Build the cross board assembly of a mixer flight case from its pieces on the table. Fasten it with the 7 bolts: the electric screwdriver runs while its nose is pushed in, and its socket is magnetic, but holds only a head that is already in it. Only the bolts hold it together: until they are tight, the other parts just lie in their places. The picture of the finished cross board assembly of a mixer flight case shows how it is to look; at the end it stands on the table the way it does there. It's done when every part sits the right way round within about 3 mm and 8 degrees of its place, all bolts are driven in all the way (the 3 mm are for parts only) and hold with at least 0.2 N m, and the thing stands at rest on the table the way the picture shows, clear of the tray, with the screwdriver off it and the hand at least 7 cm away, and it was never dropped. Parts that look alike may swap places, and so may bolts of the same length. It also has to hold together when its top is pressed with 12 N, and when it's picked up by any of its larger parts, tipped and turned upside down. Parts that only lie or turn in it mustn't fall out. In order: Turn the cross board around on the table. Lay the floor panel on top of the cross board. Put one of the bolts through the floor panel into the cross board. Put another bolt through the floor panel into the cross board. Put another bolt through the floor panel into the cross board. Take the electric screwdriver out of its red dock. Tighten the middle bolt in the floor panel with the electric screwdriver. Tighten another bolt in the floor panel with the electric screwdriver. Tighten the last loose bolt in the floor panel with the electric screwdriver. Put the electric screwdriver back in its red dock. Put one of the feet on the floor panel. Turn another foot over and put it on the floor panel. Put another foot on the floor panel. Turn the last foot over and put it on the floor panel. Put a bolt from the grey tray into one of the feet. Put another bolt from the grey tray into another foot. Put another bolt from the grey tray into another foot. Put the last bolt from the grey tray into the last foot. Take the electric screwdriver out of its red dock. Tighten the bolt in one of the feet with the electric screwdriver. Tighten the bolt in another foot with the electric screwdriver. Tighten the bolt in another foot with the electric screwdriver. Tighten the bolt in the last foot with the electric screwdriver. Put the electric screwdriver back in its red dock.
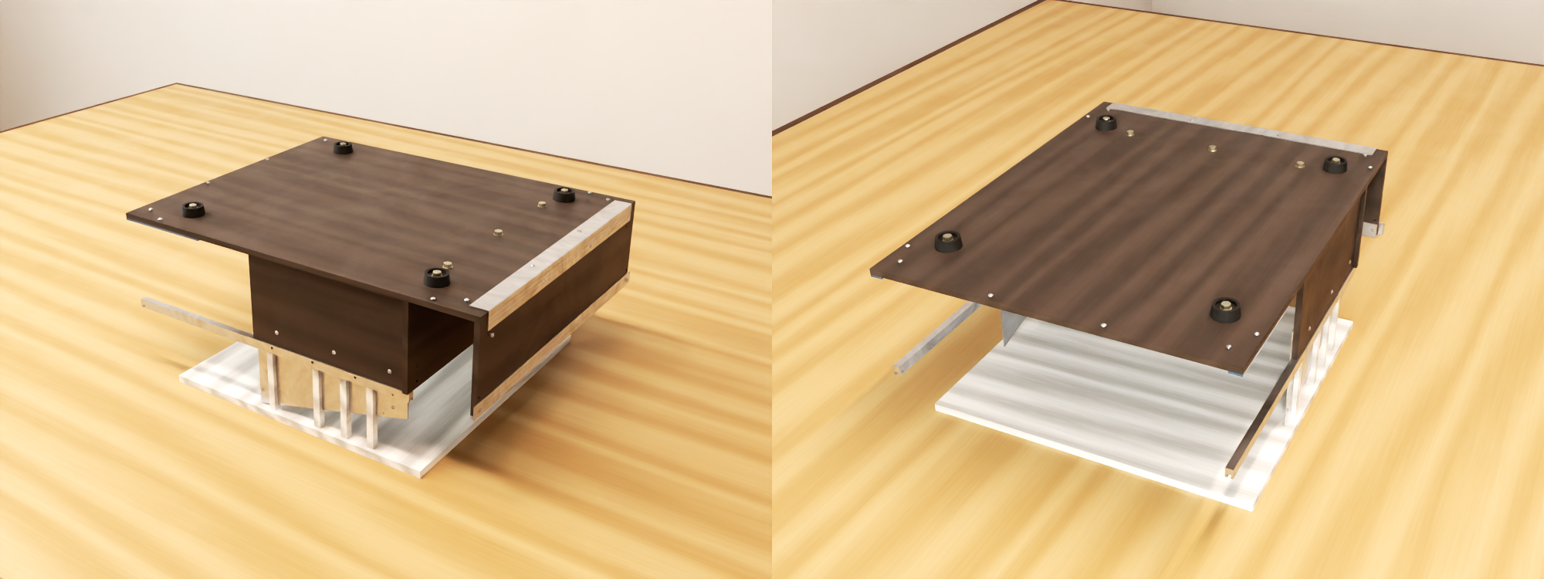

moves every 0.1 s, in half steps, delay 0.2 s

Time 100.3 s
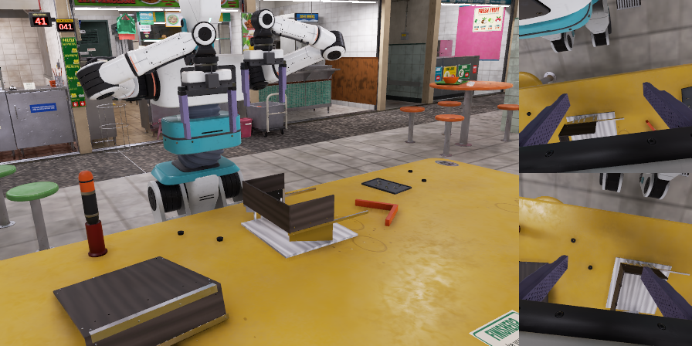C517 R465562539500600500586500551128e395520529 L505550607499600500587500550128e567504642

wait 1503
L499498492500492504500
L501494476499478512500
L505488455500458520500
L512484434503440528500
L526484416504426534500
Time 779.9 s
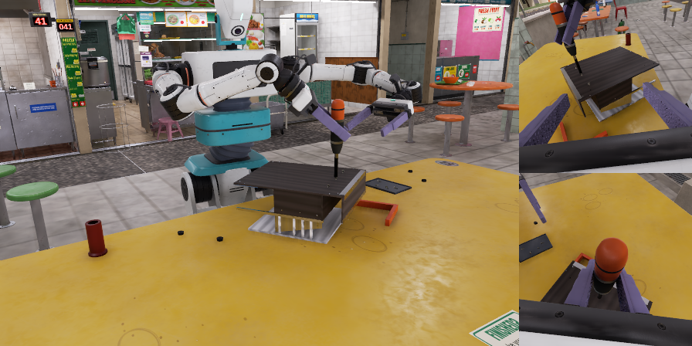C517 R557562523574567504495511401034e442539551 L583570579425536444440500580128e606533685

hold
R498504498
hold
hold
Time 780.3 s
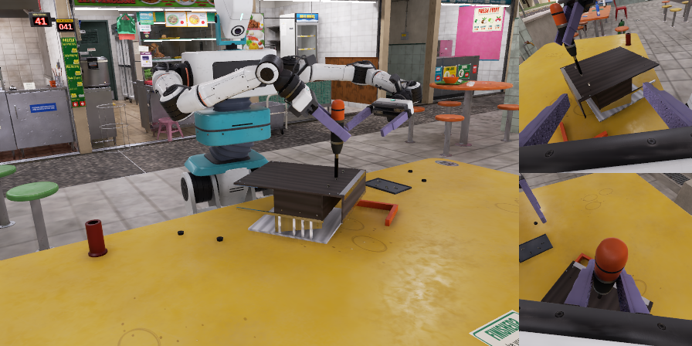C517 R557562523575566504495511401034e442540551 L583570579425536444440500580128e606533685

hold
hold
hold
R498506500
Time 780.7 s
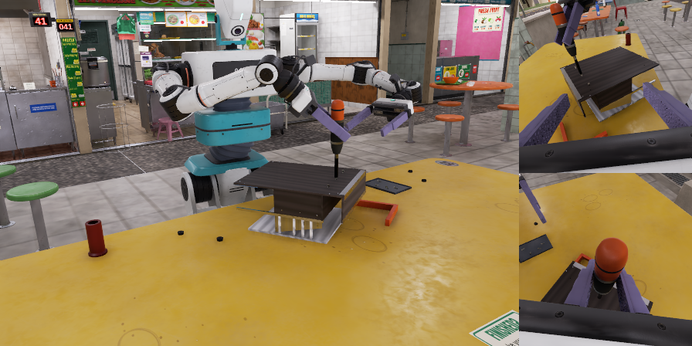C517 R557562523575566504495512401034e442540551 L583570579425536444440500580128e606533685

R498508500
R500510500
R500512498
R498514498
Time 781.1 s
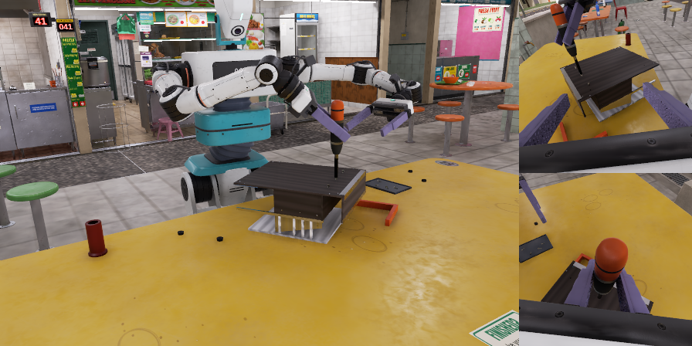C517 R557562523575566504495512401034e441540551 L583570579425536444440500580128e606533685

R498512498
R498514498
R498516498
hold
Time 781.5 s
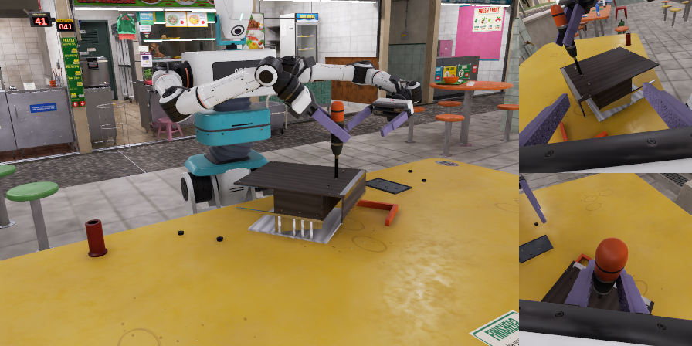C517 R557563523575565504495512401034e441541551 L583570579425536444440500580128e606533685

R498516502495500505500
R498516504493500505500
R498516504492500503500
R498516504494500503500
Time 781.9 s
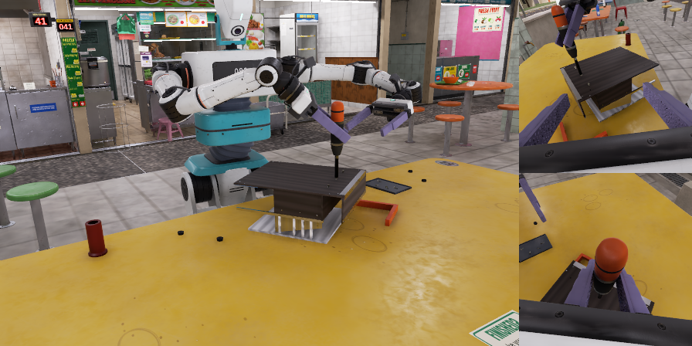C517 R557563524575566503495510401034e441541551 L583570579425536444440500580128e606533685

R498516504493500505500
R498518504493500505500
R498518504495500505500
R498518504494500503500
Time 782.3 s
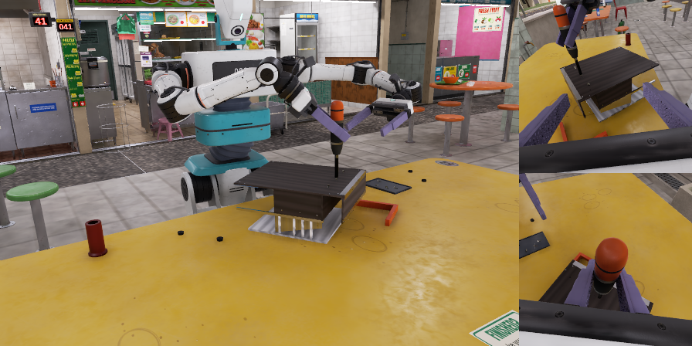C517 R557563525575566500495506400034e440541551 L583570579425536444440500580128e606533685

R499518506492500503500
hold
R500516502
hold
